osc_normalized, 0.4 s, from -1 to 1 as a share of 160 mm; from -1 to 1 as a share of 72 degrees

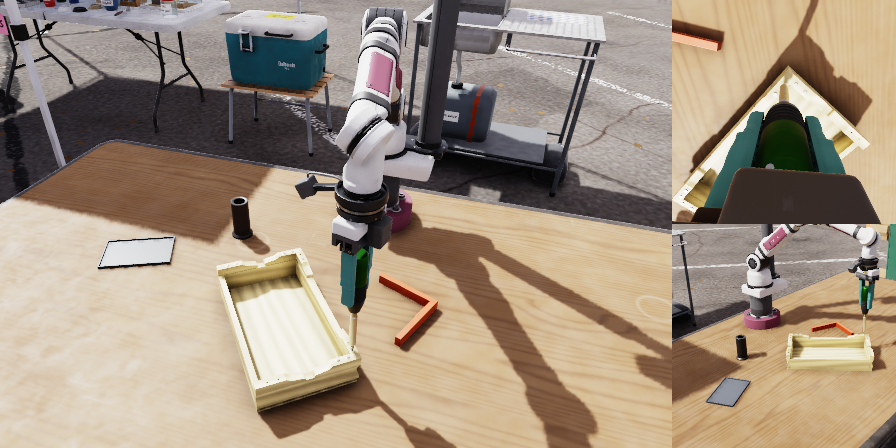R 495 73 192, 0 -1 -100, 97 -25 0, 33. Camera 1044 201 688, -79 -23 -56, -29 96 2

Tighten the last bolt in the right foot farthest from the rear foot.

[-0.002, 0.003, -0.014, 0.000, 0.000, 0.000, 1.00]
